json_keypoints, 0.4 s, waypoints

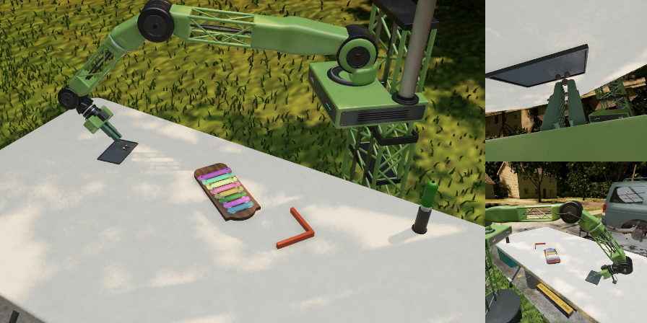R 921 -119 34, -65 35 -68, -48 -87 1, 8. Base. Camera 732 1566 1123, -14 -80 -59, -99 17 1
{"arm": {"points": [998.3, -160.7, 115.0, 927.5, -106.3, 33.6, 913.9, -130.8, 33.9]}, "base": [0.0, 0.0, 0.000]}

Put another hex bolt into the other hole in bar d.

{"arm": {"points": [934.0, -62.6, 144.2, 866.0, -56.8, 45.0, 864.3, -76.8, 47.0]}, "base": [-0.1, 0.0, 0.000]}
